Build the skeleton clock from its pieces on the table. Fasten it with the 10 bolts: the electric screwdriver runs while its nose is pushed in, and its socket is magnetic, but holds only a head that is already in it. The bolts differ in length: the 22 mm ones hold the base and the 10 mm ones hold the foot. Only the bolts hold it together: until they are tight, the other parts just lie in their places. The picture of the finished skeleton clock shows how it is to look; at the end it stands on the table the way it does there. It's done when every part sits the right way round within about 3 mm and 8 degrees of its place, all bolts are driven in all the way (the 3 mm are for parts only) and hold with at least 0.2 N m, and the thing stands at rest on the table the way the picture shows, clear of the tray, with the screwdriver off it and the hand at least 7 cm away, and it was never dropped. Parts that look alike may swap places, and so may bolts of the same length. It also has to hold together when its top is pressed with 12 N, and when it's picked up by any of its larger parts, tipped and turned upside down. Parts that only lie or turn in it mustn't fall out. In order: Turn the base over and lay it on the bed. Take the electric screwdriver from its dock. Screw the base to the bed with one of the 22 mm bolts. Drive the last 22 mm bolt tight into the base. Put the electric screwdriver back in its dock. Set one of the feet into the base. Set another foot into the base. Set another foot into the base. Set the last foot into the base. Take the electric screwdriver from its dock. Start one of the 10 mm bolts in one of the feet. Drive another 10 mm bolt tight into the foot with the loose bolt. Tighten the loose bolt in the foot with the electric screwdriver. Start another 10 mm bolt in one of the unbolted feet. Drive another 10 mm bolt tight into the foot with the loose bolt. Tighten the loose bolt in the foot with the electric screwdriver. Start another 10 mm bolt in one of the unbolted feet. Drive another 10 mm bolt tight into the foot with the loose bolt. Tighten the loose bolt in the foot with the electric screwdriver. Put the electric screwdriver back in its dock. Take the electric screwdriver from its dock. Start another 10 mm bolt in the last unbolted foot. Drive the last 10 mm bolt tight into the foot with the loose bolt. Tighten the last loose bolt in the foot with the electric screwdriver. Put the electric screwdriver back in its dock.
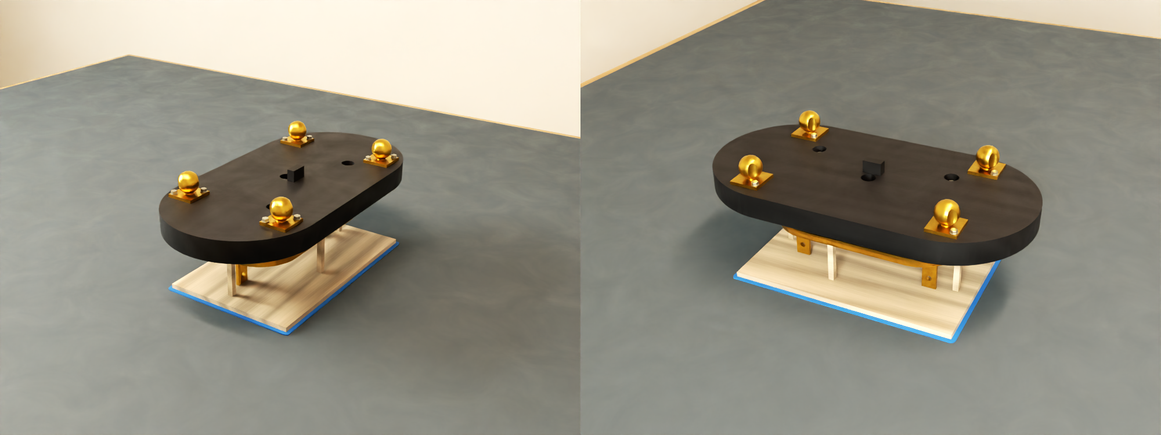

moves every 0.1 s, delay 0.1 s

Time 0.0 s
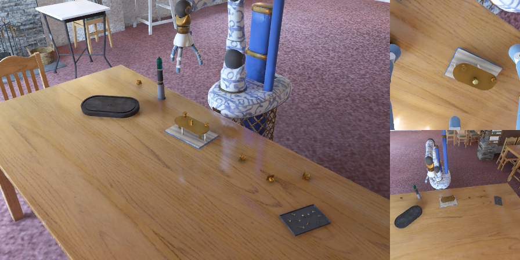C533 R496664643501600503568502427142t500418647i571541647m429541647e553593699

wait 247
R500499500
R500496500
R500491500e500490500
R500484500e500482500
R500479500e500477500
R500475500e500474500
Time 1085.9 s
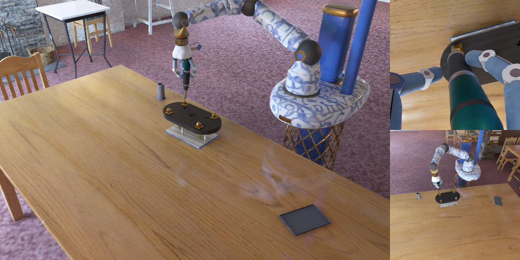C533 R492673627505600502505501400046t500469645i538505646m490520643e566600659

Rt500497501i496509500m485498502
Rt500504500
Ri497502500
Rt500502500i498501500m499499500
hold
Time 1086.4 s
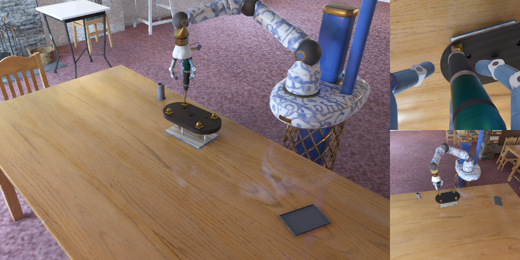C533 R492673627505600502505501400060t500462646i534518647m468520646e566600659

hold
hold
hold
hold
hold
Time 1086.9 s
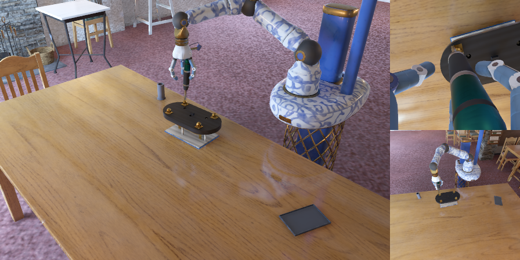C533 R492673627505600502505501400060t500462647i533519647m468520646e566600659

hold
hold
hold
hold
hold
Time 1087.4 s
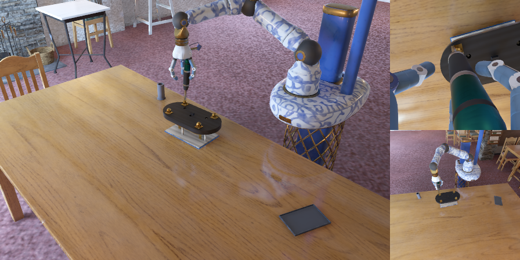C533 R492673627505600502505501400060t500462647i533519647m468520646e566600659

hold
hold
hold
hold
hold
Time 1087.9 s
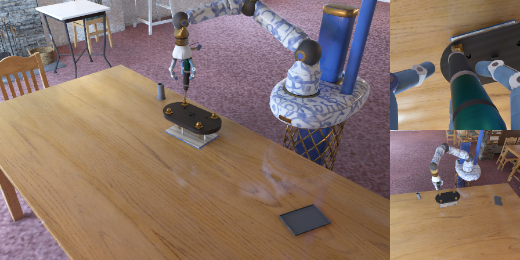C533 R492673627505600502505501400060t500462647i533519647m468519646e566600659

hold
hold
hold
hold
hold
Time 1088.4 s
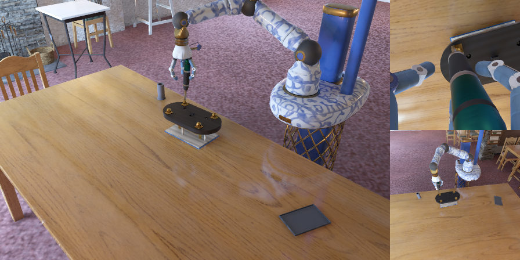C533 R492673627505600502505501400060t500462647i533519647m468520646e566600659

hold
hold
hold
hold
hold
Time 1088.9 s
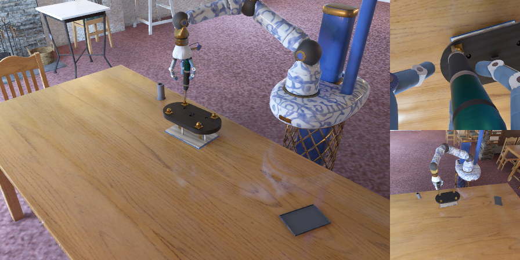C533 R492673627505600502505501400060t500462647i533519647m468519646e566600659

hold
hold
hold
hold
hold
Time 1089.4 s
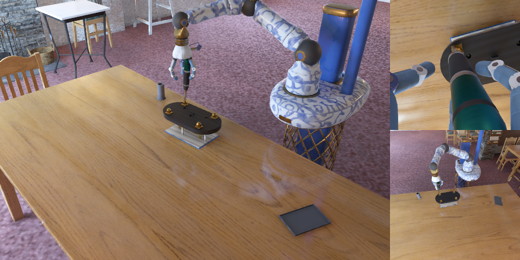C533 R492673627505600502505501400060t500462647i533519647m468519646e566600659

hold
hold
hold
hold
hold
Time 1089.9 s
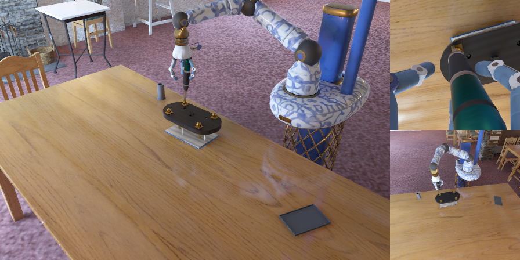C533 R492673627505600502505501400060t500462647i533519647m468520646e566600659

hold
hold
hold
hold
hold
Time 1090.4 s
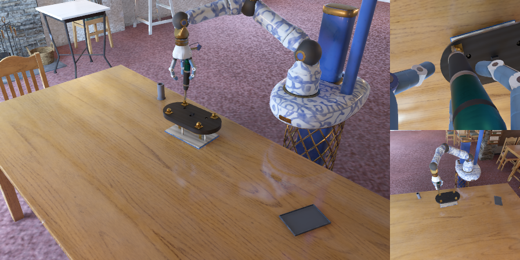C533 R492673627505600502505501400060t500462647i533519647m468520646e566600659

hold
hold
hold
hold
R499498500e499503501
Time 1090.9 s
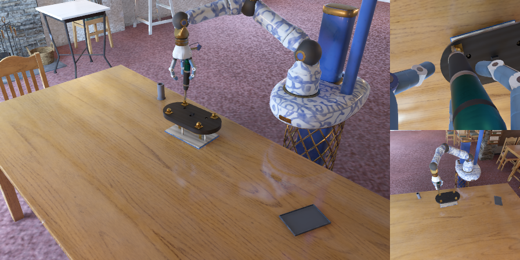C533 R492673627505600502505501400060t500462647i533519647m468520646e566600659

R498495499
R496492498
R494491496
R493493495
R492495494
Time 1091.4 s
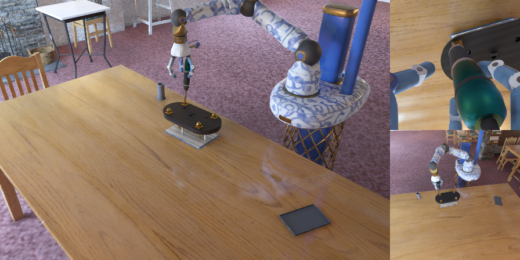C533 R490670626505600502505501400060t500462647i533519647m468519646e565600658

R492497492501500501500
R493499491502500502500
R493499490502500503500
R493500490502500504500
R493500490503500505500
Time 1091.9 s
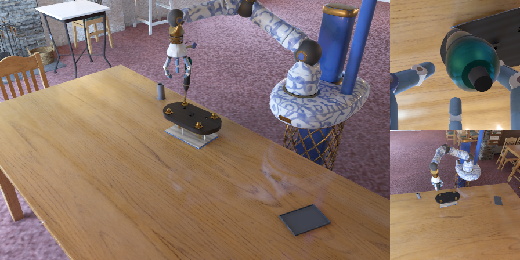C533 R486669621502600504505504400060t500462647i533519647m468519646e562600654

R494500491503500504500t500499500i500501500m498500500
R496500493501500503500
R498499496501500502500t500498500i502501500m497501500
Rt500498500
R500500500500500500500t500497500i503501500m498501500
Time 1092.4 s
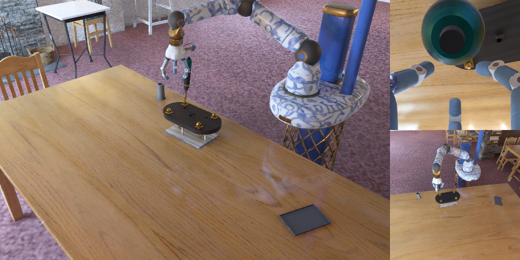C533 R483669618496600508504508400063t500461647i534520647m466520646e561598651

hold
Rt500497500i502501500m498501500
hold
R501500500t500498500i502501500m498501500
R502500501
R504499503t500499500e503501505
